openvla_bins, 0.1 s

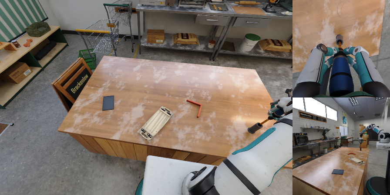R 783 107 772, 5 61 79, 23 77 -60, 28, tips 0 -25 146, 20 -6 146, 11 16 147, -13 17 147, -24 -7 146. Base. Camera 900, 0 -62 -78

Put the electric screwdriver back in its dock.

128 133 133 128 128 128 21 128 128 128 128 128 128 128 128 128 128 128 128 128 128 128 128 128 128
